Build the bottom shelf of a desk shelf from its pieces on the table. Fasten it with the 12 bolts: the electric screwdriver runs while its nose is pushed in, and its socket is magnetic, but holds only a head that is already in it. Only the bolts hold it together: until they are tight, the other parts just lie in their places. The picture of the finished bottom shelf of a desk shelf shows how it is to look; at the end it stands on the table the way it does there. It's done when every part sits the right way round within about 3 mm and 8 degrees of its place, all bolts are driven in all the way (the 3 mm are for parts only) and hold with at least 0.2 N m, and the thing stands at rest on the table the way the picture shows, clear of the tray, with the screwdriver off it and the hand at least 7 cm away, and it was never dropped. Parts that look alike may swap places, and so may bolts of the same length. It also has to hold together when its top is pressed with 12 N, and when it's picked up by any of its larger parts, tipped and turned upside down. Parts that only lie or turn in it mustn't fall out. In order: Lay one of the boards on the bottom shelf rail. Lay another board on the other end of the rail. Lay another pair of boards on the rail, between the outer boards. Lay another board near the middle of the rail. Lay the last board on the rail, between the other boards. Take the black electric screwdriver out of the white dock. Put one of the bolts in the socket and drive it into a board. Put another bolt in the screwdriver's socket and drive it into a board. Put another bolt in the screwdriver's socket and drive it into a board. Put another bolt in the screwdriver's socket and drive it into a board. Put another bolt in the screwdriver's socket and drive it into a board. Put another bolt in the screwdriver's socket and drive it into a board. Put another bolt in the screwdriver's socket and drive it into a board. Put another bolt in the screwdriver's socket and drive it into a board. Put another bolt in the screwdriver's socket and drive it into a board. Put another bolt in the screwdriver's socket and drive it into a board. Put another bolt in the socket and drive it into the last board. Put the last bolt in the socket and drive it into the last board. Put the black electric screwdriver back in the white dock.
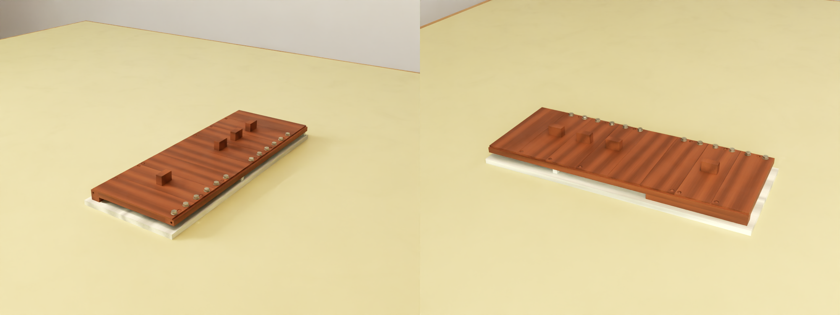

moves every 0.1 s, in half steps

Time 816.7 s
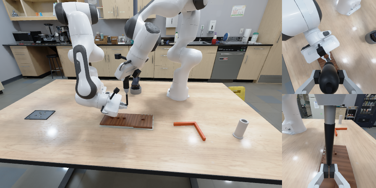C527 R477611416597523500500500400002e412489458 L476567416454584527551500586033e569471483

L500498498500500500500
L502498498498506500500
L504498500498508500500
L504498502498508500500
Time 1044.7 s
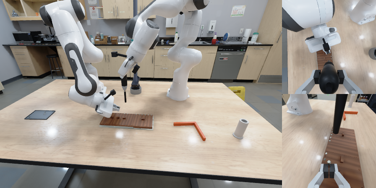C527 R465618419590543508509499400002e394488455 L474563418448585510519500598033e574471489

R554472475505518463500 L515480483498472500500
R543476482504512474500 L507496489500484500500
R534482493503506484500 L504506496
R522486496
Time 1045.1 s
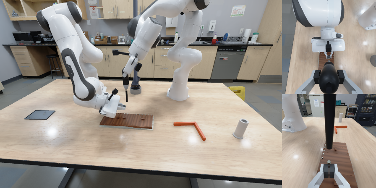C527 R475613415597524500500500400002e392492450 L476561415447585502504500600033e575471492

R514492501
R506496499
hold
hold
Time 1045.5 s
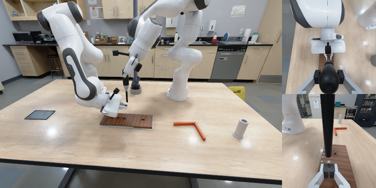C527 R476612415597523500500500400002e392492450 L476562415447585502505500600033e575471492

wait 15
L500500500
L498506498
L498512498
L498514498
L500512500
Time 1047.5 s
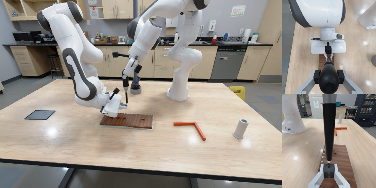C527 R476612415597523500500500400002e392492450 L475564415447585502505500600033e574471490

R500498500 L500510500
L500508500
L500506500
L502504500
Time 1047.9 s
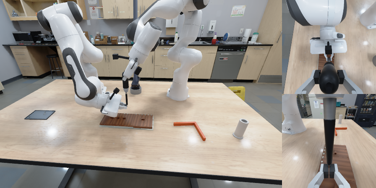C527 R476611415597523500500500400002e392492451 L475566415447585502505500600033e573471489

L502502500
L500502500
L498500500498496500500
L498498500498492500500
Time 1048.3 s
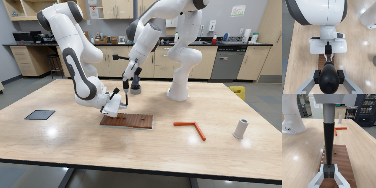C527 R476611415597523500500500400002e392492451 L475567415447585502504500600033e573471489

L500498498
L502498496
L502498496500504502500
L502498500498508500500
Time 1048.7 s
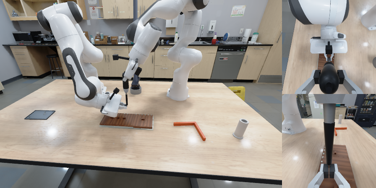C527 R476611415597523500500500400002e392492451 L475567415447585502502499600033e573471489

L502498502498510500500
L500500504498508500500
L498500502
hold
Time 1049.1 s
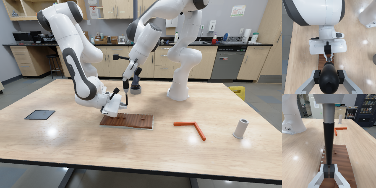C527 R476612415597523500500500400002e392492451 L475567415447585504508500600033e573471489

R500500500 L498498498500496500500
L498498496500494500500
L500498498
L502498500498498502500
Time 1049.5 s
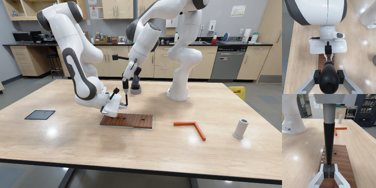C527 R476612415597523500500500400002e392492451 L475567415447585503505500600033e572471489

hold
hold
hold
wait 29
R500500500500500500514
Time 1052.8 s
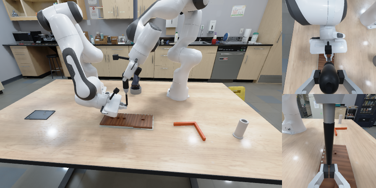C527 R476612415597523500500500400002e392492451 L475567415447585502505500600033e573471489

R500500500500500500508
hold
L502500500
hold
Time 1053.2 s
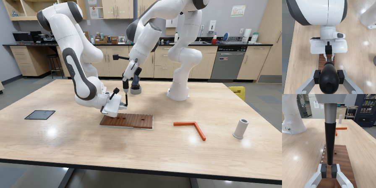C527 R476612415597523500500500400009e392492451 L475567415447585502505501600033e573471489

hold
hold
R494502501
R488502501
R476502500
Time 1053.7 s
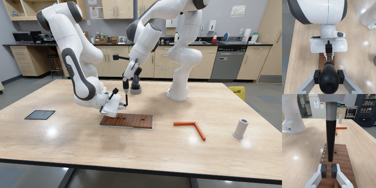C527 R475612416597523500500500400009e392492451 L475567415447585502505501600033e573471489

R468502499
R470502499
R476502500
R470500501500498502500 L498502502500504500500
